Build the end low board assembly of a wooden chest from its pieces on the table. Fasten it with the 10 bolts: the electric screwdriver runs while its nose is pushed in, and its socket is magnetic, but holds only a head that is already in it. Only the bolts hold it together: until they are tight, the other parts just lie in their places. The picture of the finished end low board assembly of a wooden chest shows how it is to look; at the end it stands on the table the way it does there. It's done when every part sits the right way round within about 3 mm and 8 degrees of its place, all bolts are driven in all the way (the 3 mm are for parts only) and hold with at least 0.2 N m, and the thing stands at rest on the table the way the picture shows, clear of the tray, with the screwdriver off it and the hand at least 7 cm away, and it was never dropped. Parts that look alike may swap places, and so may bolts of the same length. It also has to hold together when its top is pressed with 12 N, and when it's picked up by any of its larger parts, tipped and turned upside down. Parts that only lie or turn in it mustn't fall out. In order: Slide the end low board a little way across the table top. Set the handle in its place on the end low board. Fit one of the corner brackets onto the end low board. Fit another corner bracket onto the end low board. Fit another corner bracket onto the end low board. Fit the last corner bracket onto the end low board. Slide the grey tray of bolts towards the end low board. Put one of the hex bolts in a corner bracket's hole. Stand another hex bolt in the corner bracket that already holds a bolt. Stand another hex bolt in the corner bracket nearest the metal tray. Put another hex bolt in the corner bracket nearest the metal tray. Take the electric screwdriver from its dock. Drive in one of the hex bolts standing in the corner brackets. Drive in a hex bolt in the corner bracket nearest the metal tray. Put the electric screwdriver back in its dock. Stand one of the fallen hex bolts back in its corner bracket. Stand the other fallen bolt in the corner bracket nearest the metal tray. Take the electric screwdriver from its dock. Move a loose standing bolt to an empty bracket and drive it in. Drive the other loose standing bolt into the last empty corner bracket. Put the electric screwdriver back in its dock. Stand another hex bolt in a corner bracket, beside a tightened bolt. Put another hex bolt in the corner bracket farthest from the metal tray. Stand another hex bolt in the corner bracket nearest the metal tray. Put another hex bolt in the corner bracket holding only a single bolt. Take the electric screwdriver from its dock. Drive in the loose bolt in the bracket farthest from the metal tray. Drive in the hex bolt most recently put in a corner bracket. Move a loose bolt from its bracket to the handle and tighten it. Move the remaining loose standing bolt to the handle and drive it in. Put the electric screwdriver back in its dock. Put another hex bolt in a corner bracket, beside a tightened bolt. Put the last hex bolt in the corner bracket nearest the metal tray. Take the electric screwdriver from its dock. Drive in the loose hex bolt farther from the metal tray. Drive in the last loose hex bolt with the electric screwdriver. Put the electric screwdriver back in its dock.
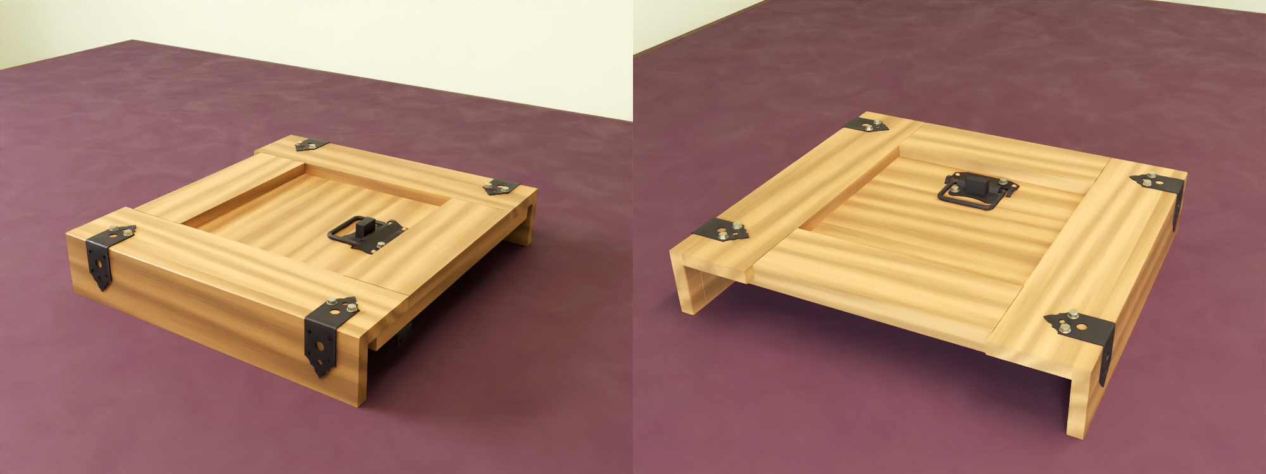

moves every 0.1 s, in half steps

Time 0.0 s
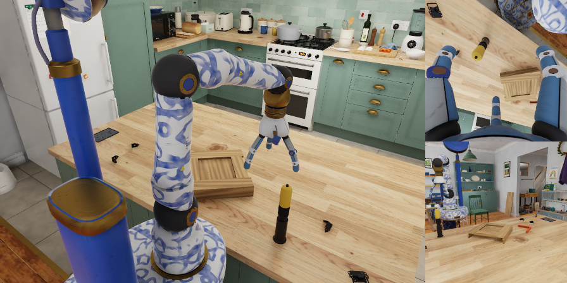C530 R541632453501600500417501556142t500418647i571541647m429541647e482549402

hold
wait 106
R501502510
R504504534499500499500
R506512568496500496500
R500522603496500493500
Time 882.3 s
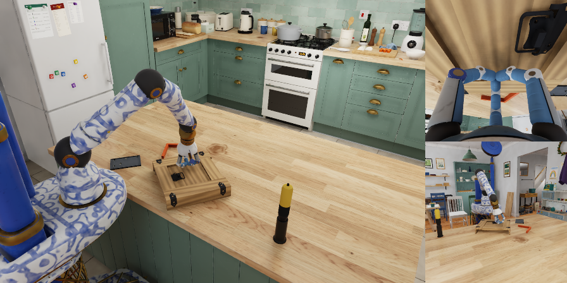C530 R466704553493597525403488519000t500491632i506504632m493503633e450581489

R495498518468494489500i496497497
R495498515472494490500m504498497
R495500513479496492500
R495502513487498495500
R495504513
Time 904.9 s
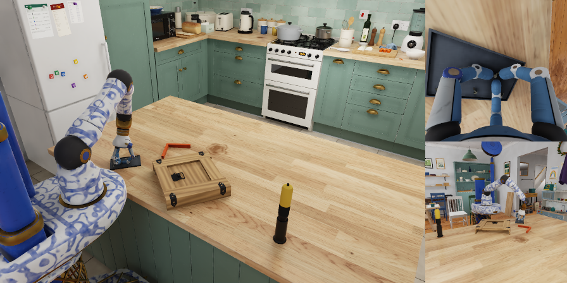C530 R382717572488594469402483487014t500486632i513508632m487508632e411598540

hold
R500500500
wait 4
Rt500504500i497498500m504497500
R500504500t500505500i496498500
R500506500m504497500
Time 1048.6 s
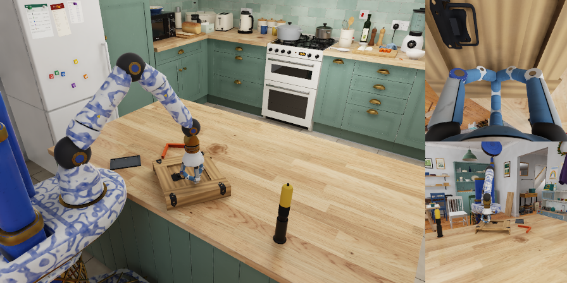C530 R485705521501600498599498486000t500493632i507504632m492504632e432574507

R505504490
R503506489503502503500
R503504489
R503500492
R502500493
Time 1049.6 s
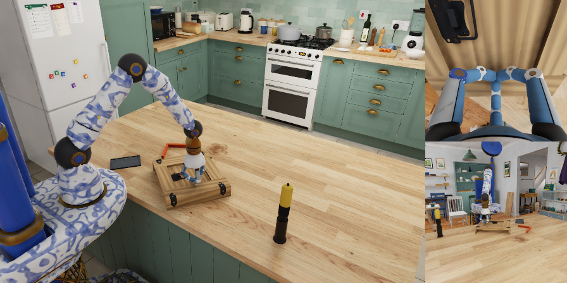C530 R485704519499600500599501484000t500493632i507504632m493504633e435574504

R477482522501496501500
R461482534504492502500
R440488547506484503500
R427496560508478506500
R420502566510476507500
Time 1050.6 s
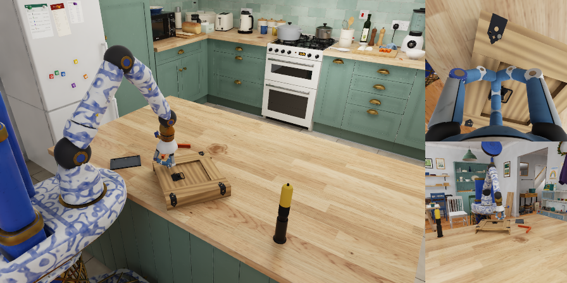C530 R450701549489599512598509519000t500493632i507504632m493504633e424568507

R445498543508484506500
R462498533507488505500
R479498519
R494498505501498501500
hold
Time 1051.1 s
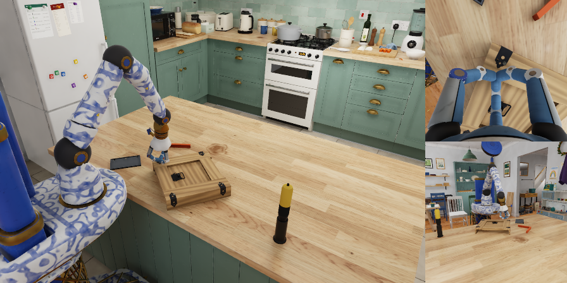C530 R442701556486598514596510527000t500493632i507504632m493504633e422568508

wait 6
R500500500
hold
Rm504498496
hold
hold
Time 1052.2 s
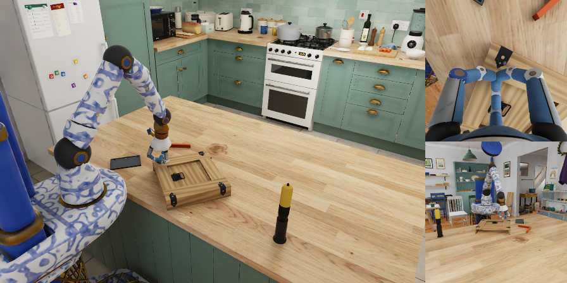C530 R442701556485598514596510527000t500493632i507504632m493504632e423568508

hold
R499500501
R494500508
R490502515
R488502517
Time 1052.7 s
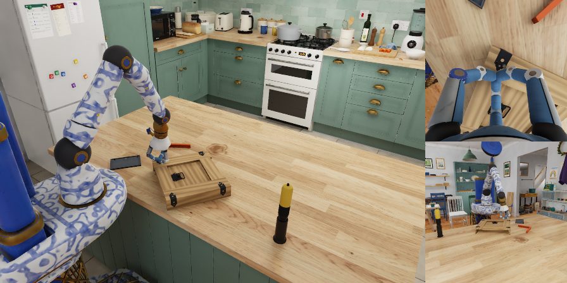C530 R442701557485598514596510527000t500493632i507504632m493504632e422569509

R488502517
R490504515
R490506512
R494508508
R497506503
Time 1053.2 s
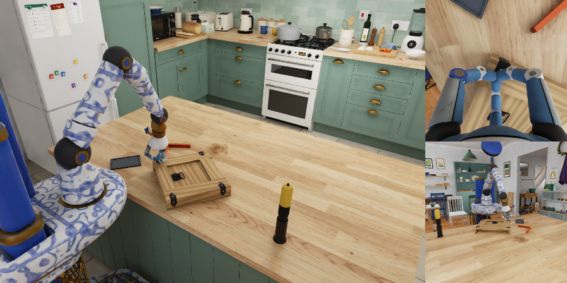C530 R439703561485598514596510527000t500493632i507504632m493504632e421570512

R500504500
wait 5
R500500500
hold
R500502500
hold
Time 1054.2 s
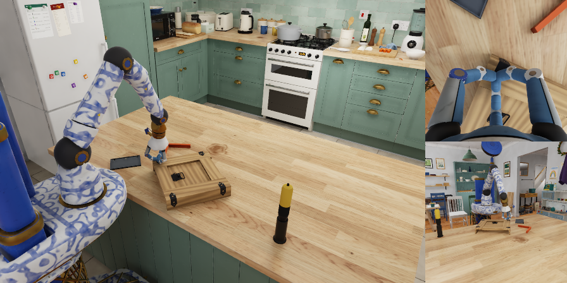C530 R439704561485598514596510527000t500493632i507504632m493504632e421570512

R500502500
hold
hold
R499500499
hold
R500500500
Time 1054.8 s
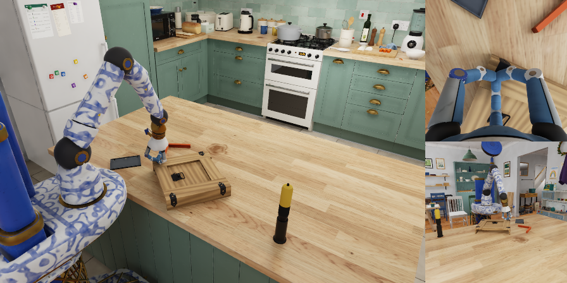C530 R438704561485598514596510527000t500493632i507504632m493504632e422571512

hold
R500502500t500502499
hold
R501502499
R501502499
R500500500m505498496
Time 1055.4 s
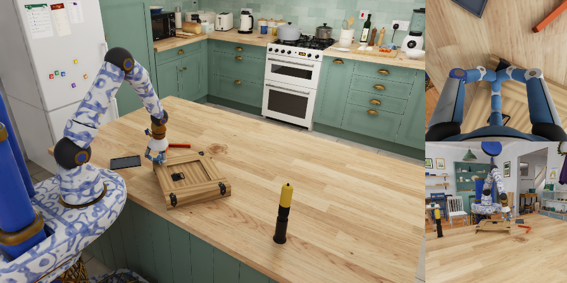C530 R438704561485598514596510527000t500493632i507504632m493504632e422571512

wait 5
Ri497498498
hold
hold
hold
hold
R499500499
R500500497
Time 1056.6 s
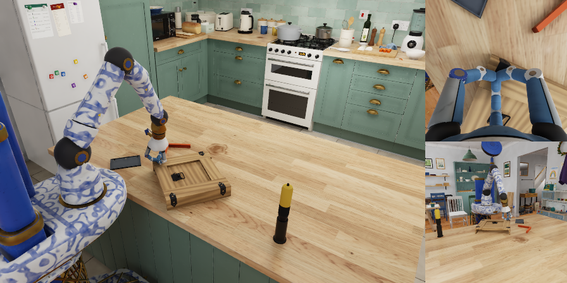C530 R438704561485598514596510527000t500493632i507504632m493504632e422571512

R501500499
R503502500
R501502501
hold
hold
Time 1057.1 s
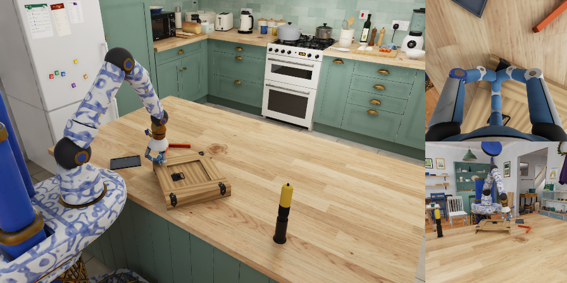C530 R438705561485598514596510527000t500493632i507504632m493504632e422571512

R499500501
hold
R500500500
hold
hold
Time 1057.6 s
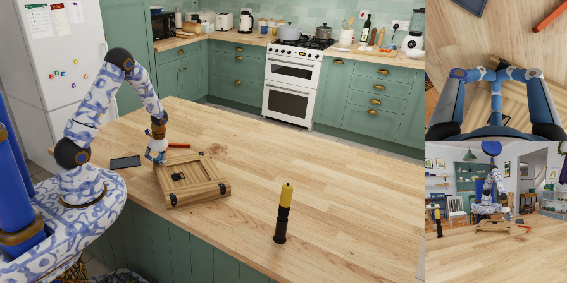C530 R438705561485598514596510527000t500493632i507504632m493504632e422571512

hold
hold
hold
hold
hold
R501502499
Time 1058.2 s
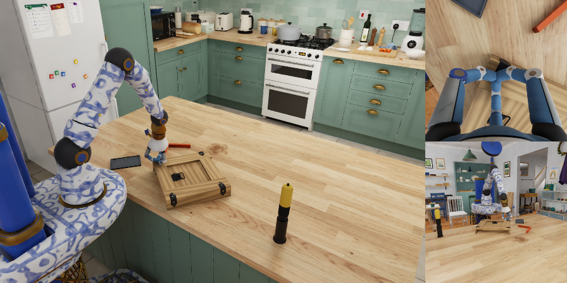C530 R438705561485598514596510527000t500493632i507504632m493504632e422571512

hold
R501502499
R500502500
hold
hold
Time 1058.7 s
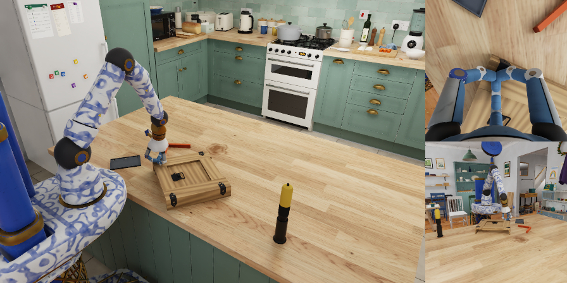C530 R438705561485598514596510527000t500493632i507504632m493504632e422571513

hold
hold
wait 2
R501502499
hold
R503502497
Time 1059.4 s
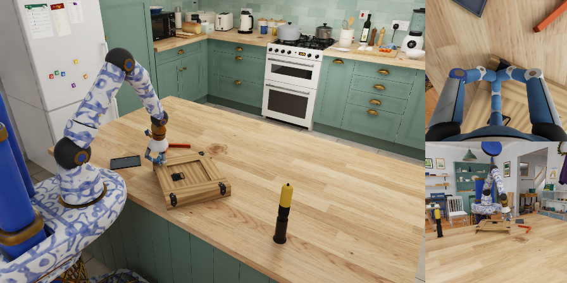C530 R438705560485598514596510527000t500492632i507504632m493504632e422571513

R504502499
hold
R503500500i496499498
R500500500
R500502500
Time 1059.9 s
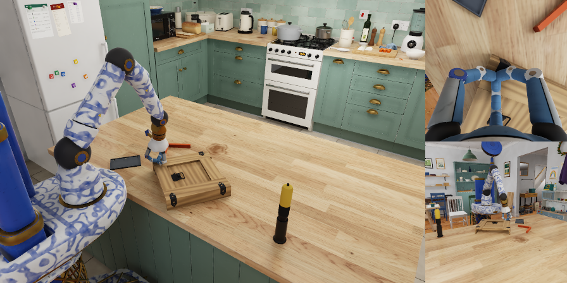C530 R439705560485598514596510527000t500492632i507504632m493504632e422571513

Rm505497495
R500502497
R500500497
hold
R503502497
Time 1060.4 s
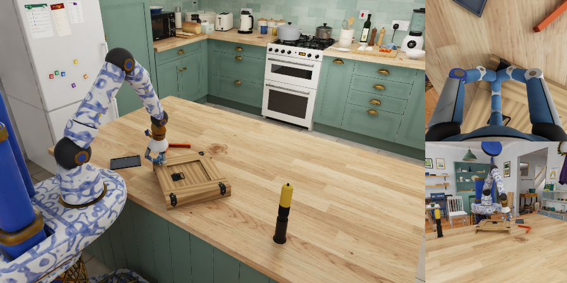C530 R438705560485598514596510527000t500492632i507504632m493504632e422571512

hold
hold
R501502499
Rt500503498i496498497m504498497
Rm503498497
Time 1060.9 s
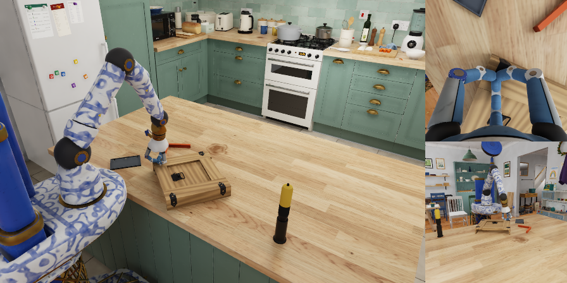C530 R439705560485598514596510527000t500492632i507504632m493504632e422571512

hold
Rt500503499
hold
Ri496498498m503498498
Rt500501499i498499499m501499499
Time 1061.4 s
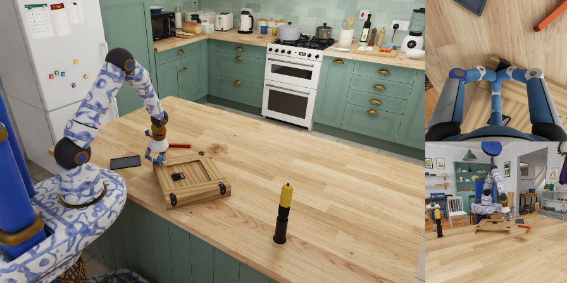C530 R439705560485598514596510527000t500492632i507504632m493504632e423571512

Rt500499500i501500500m500500499
Rt500498500m499500500
Rt500497500i502501500m498501500
Rt500497500i503502500m498501500
Rt500496500i504503500m497502500
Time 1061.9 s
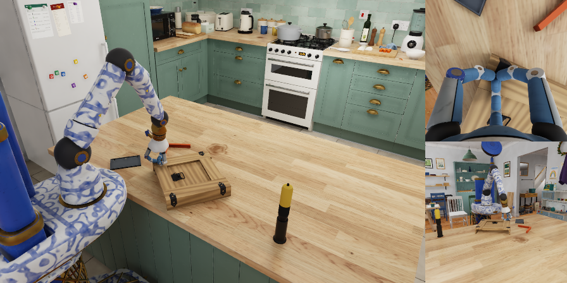C530 R439706560485598514596510527004t500489631i508505631m491505632e423572512

Ri503502501m497502500
Rt500498501i503501501m497502500
hold
hold
Rm499501501
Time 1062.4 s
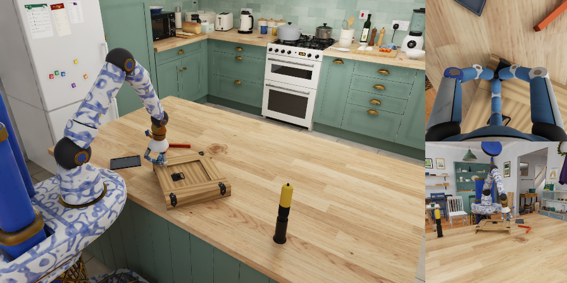C530 R439706560485598514596510527011t500486632i512507632m488507632e423572513

hold
R500494500
R500488500m499501501
R501484499499500499500m499500500
R504482496496500496500t500499500
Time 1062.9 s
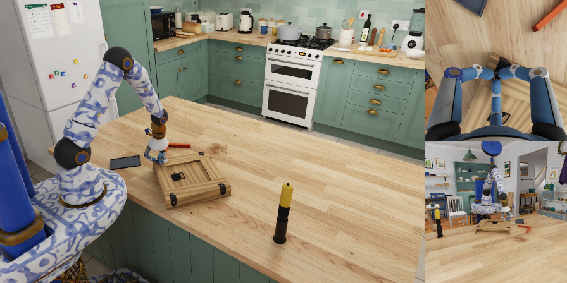C530 R439703560486598514596510527012t500486632i512507632m488507632e421570512

R509484492490500490500i500501500
R513486485484498485500
R515488484482498484500
R515490486484500482500
R510494490489500488500
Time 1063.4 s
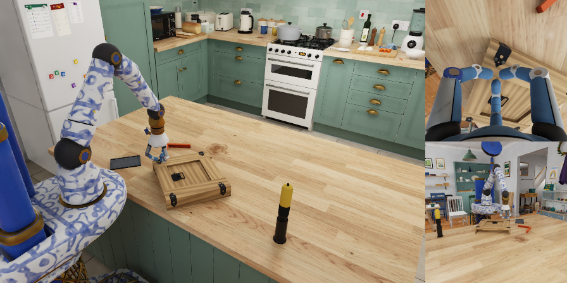C530 R443700556499600501596501527013t500485632i512507632m487507632e411568515

hold
hold
hold
hold
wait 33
R500498500
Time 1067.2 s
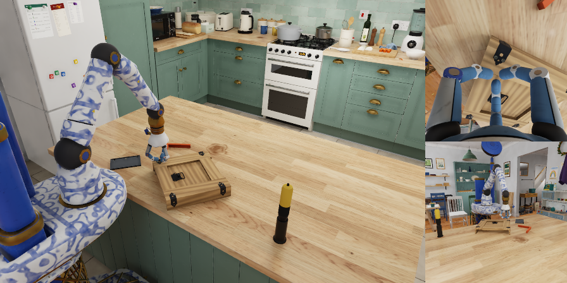C530 R444700555500600500596500527013t500485632i512507632m487507632e410568516

R490490504
R474482510
R448486521
R428496531
R414500536497498500500
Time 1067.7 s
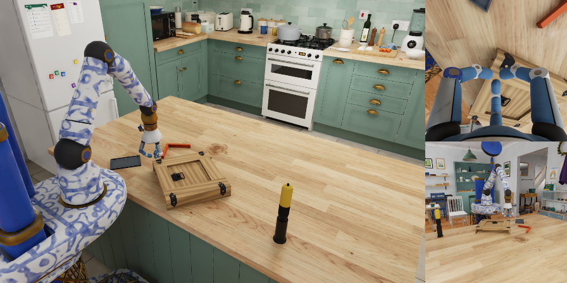C530 R434697560500600500596500527013t500485632i512507632m487507632e403567516

R411502536
R414502534
R415502535
R414502536501498501500
R412502538
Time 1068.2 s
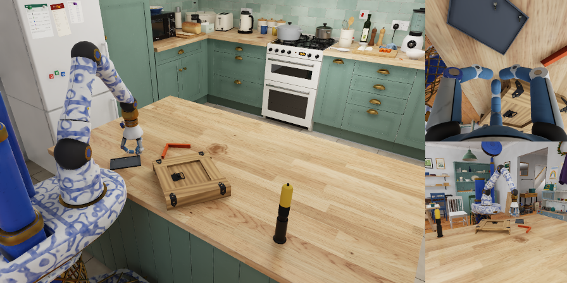C530 R413698568500600499596500528013t500485632i512507632m487507632e391568521

R411502536500498500500
R409504538
R414512536
R422520531
R445534521501498501500
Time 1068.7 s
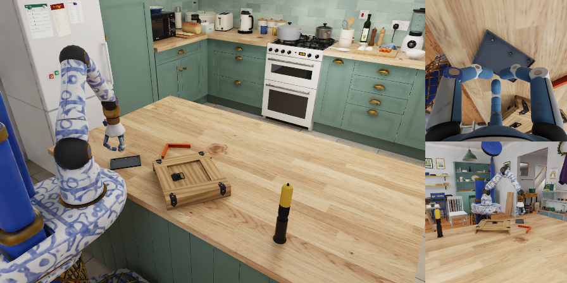C530 R387700579500600498596500529013t500485632i512507632m487507632e378573525

R476548509
R494546503
R500536500
R501520499
hold
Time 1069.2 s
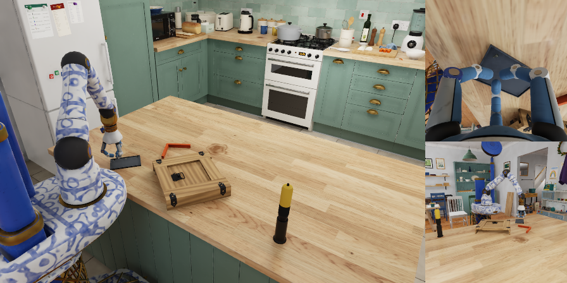C530 R384710580500600499595500530013t500485632i512507632m487507632e376579531

hold
R500500500
hold
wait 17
R500500500497496500500t500498500i502501500m498501500
R496502501493488498500
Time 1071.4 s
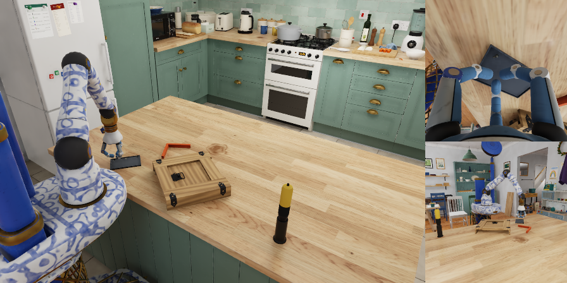C530 R384711580500600498595501532015t500485632i513508632m487508632e377579531

R493504504489478500500t500495500i505502500m496503500
R491504505484470501500t500495500i504502500m496502500
R491506505479464501500i504502500m496502500
R493506507477462499500t500495500i505503500m495503500
R491506505480464499500
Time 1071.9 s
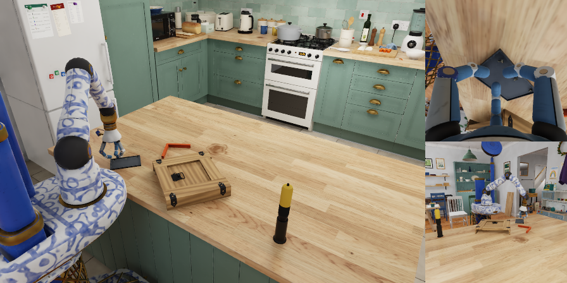C530 R381712582504598481581508558028t500478632i519511632m481511632e376586536

R493504504483468499500t500494500i505503500m495503500
R494504503486476499500t500497500m497502500
R496506504490484501500t500496500i503502500m497502500
R496508501493490501500
R497510500
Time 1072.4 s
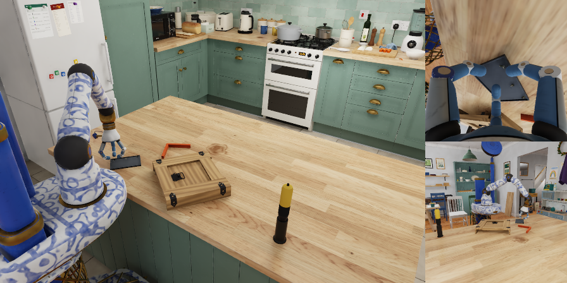C530 R379714582507596472570515570039t500472632i523514632m476514632e375592540

R497512500500498500500
R500514500
R502510496
R503504492
R502502490
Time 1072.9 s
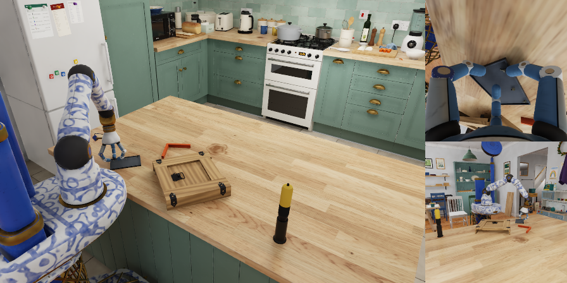C530 R380717581507596473570514570039t500472632i524514632m476514632e375593541

R503502489
R503502489i501500501
R505500487
R503500489i501501502
R502498487i501501502
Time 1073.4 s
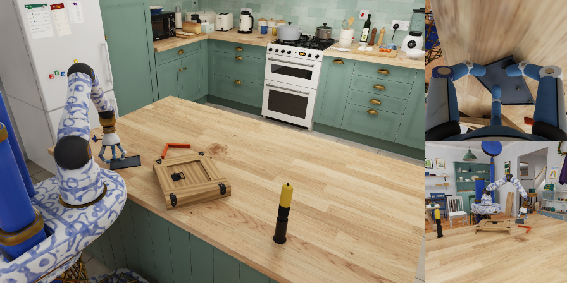C530 R380717579507596473570514570040t500472632i524514632m476514632e375592540

R500490492
R500480500
R498476504i500500499
hold
hold
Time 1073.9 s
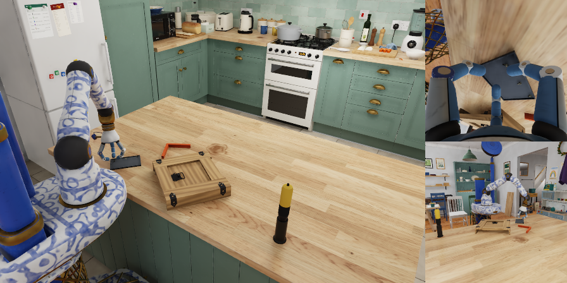C530 R380713578507596473570514570040t500472632i525514633m476514632e376589538

hold
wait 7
R501498501501496501500t500502499i498499499m502499499
R504498504506486503500t500506498i493496497m507496497
R507496507511476506500t500510495i486492492m513492492
R510496510514466509500t500516492i480488486m520488486
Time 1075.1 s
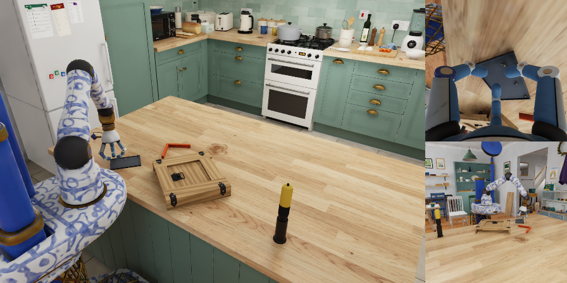C530 R380713579508597476564514575032t500475631i521512631m480512631e377587537

R511496512515460510500t500513494i483490489m516490489
R512494513518456511500t500513494i486492491m515492491
R511494512518458511500t500506500i493497500m507497501
R511494512517462509500t500509498i488495495m511495496
R510496510514470509500t500507499i490496496m510496497
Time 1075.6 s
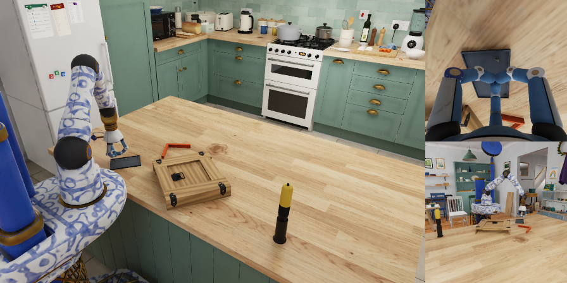C530 R382711584504600493531505595000t500490626i507503625m493502625e384582534

R507496507510478507500t500494506i506505506m493505507
R504498504506486503500
Ri506504505
R501500501501498501500
Rm499501501
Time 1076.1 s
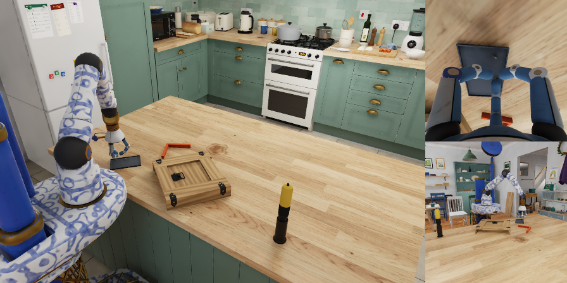C530 R382711586501600500517500599012t500485632i512507632m487507632e388580533

hold
hold
hold
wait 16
R493504495503498503500
R483512491504494507500
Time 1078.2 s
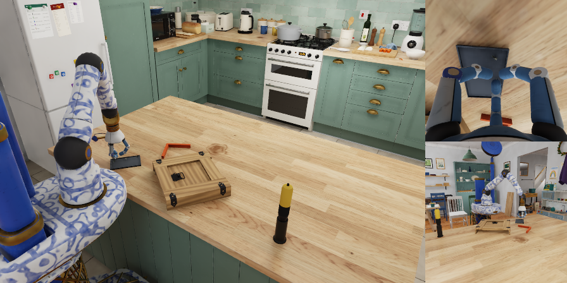C530 R381711586499600501515499599014t500485632i512507633m487507633e388580533

R479518489507492510500
R479520489507492510500
R483518491505494509500
R490516495504496504500
R497514497
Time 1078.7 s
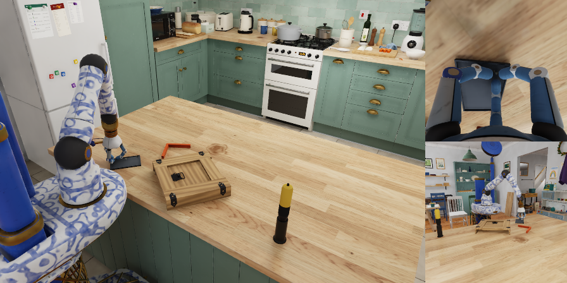C530 R376716584492600505510495599014t500485632i512507633m487507633e391582534

R499512499
hold
R500502500
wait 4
R500500500
R500502500
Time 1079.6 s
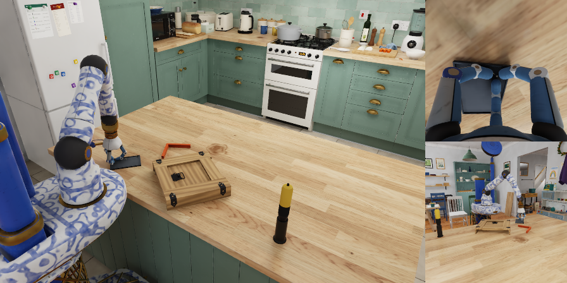C530 R376718584492600506510495599014t500485632i512507633m487507633e391583535

R500504500
R500504500
R500504500
R500504500
R500504500
R500500500t500501500
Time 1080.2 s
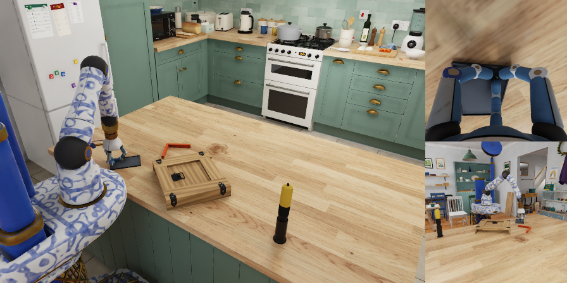C530 R376719584492600506510495599013t500485632i512507633m487507632e391584535

hold
Rm500500501
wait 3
Ri499500500m501500500
Rt500504500i496498500m504498500
R500502500
Rt500504500i496497500m504498500
Rt500504501i496497500m504498501
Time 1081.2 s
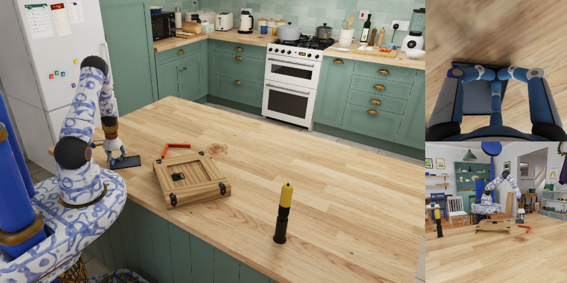C530 R376719584492600506510495599005t500490632i509505633m491505632e391584535

Rt500500499i498499499m501499500
Rt500502498i496498496m503498497
Ri495498495m503498496
Ri496499497
hold
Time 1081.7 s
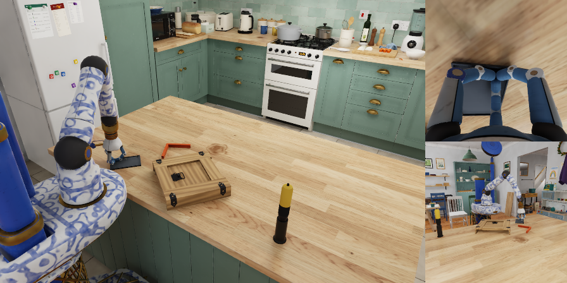C530 R376719584492600506510495599004t500490632i508505632m491505632e391584535

R500496500
R500488500
R501474499
R500456497
R503438494
